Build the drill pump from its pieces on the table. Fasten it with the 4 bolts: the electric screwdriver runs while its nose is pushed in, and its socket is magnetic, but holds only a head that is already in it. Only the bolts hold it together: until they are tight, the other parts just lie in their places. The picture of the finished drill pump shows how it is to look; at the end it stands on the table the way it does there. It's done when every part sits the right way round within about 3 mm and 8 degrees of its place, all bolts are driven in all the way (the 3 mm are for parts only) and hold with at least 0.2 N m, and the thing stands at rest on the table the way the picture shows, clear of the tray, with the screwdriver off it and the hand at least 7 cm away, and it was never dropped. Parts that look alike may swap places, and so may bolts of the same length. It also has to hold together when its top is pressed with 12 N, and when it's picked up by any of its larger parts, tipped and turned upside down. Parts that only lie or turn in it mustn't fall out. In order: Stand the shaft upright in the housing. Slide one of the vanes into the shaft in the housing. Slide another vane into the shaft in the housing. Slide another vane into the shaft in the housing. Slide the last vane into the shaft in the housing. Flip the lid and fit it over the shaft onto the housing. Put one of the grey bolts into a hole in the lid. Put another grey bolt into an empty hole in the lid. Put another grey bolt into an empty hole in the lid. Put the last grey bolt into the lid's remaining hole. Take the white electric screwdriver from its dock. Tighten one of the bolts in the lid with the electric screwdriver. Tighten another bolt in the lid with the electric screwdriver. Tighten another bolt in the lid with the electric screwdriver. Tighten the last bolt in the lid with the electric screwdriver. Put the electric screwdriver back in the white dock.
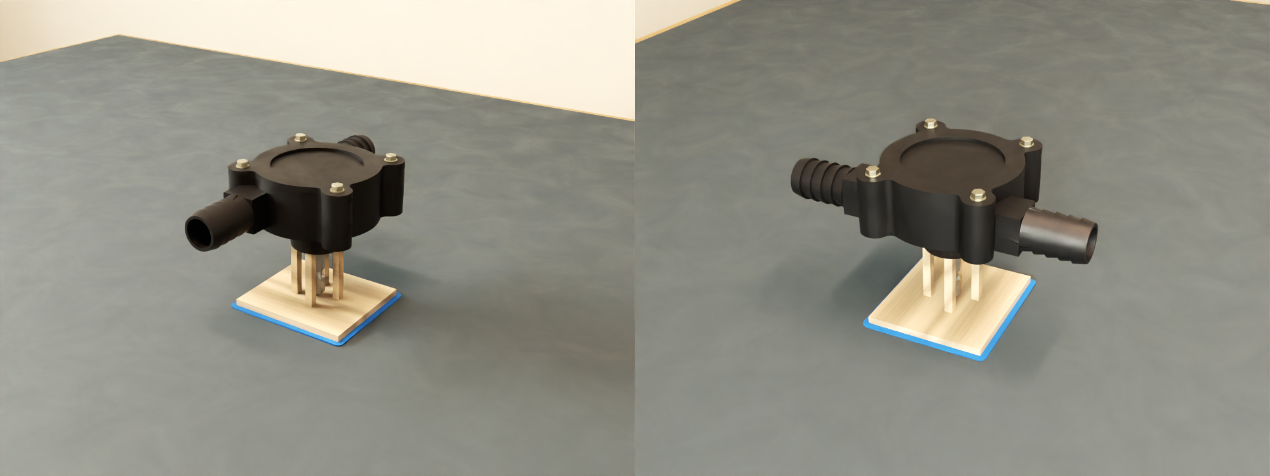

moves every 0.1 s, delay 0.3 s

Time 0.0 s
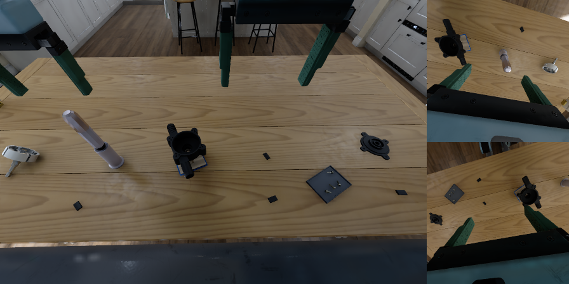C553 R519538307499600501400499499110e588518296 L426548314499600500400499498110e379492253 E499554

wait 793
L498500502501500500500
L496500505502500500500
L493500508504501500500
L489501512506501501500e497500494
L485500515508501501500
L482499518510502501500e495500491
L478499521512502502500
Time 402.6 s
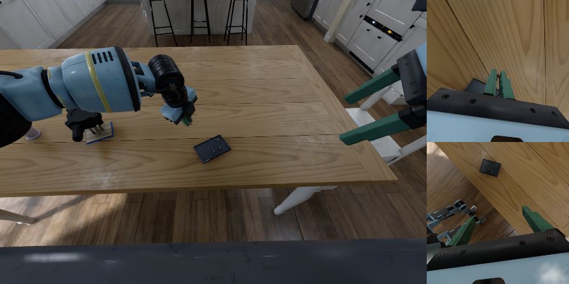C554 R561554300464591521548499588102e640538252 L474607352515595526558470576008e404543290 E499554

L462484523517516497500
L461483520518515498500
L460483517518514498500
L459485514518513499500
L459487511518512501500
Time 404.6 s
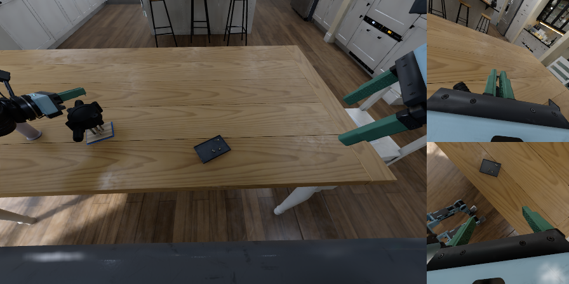C554 R561555300464591521548499588102e640538252 L387586363549521585587478455008e362567239 E499554

L489507492507500503500
L496505497
L500504500
hold
hold
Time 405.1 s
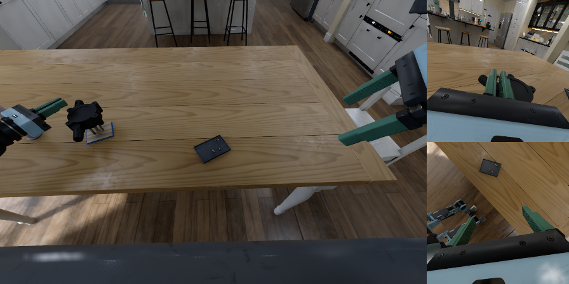C554 R561555300464591521548499588102e640538252 L376589354548505588588500452008e364577230 E499554

hold
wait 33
L501502499
L502504498
L502504498
L501503498
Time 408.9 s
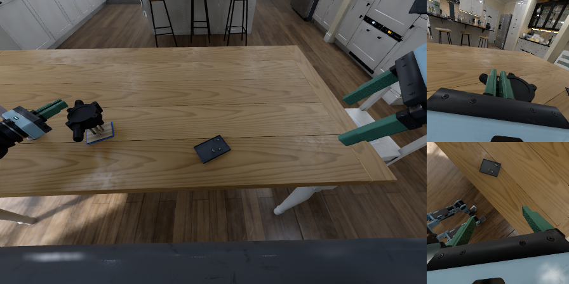C554 R561555300464591521548499588102e640538252 L375590354548505588588500452008e365578230 E499554

L501503499
hold
L500502500
hold
L500501500
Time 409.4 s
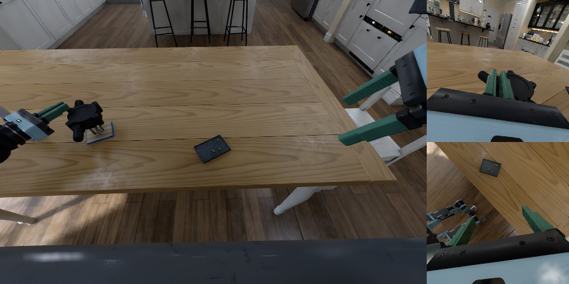C554 R561555300464591521548499588102e640538252 L376592353548505588588500452008e365579229 E499554

L499501500
hold
L500501500
L501501500
L501502500
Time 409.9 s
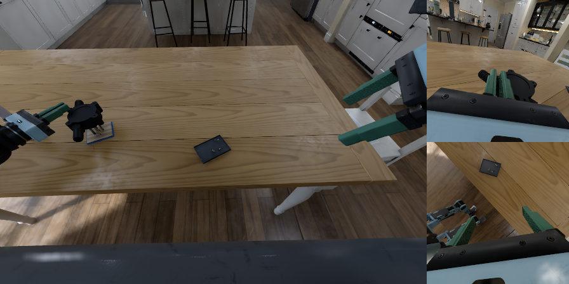C554 R561555300464591521548499588102e640538252 L376593353548505588588500452008e365579229 E499554

hold
L500502500
hold
L500501500
hold
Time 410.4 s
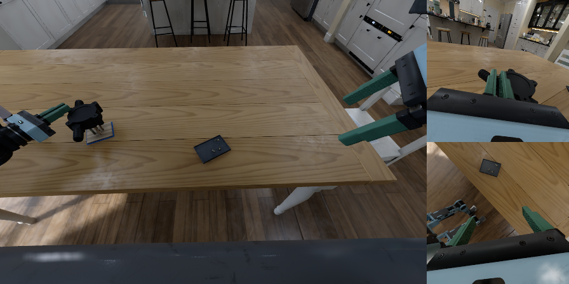C554 R561555300464591521548499588102e640538252 L376593353548505588588500452008e366580229 E499554

L500501500
hold
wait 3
Le507514501
L500500500500500501515
L500501500500500500507
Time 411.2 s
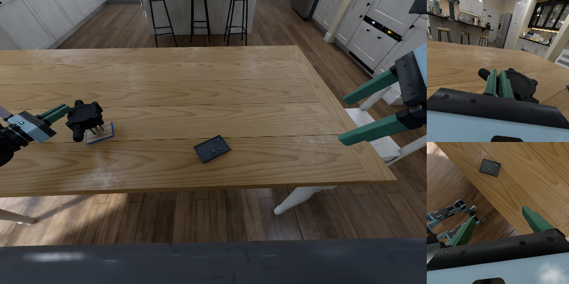C554 R561555300464591521548499588102e640538252 L376594353548505588588500452008e366580230 E499554

hold
hold
hold
L500498500
L500496500
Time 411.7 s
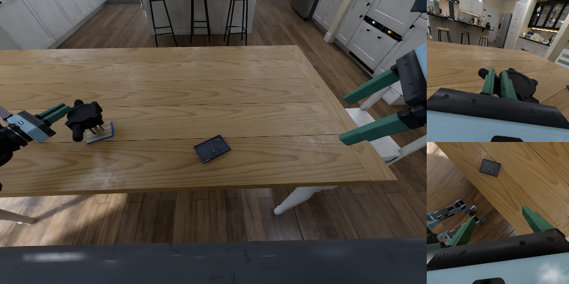C554 R561554300464591521548499587102e640538252 L376594353548505588588500452015e368583230 E499554

L500494500
L500493500
L500493500
L500494500
L500495500
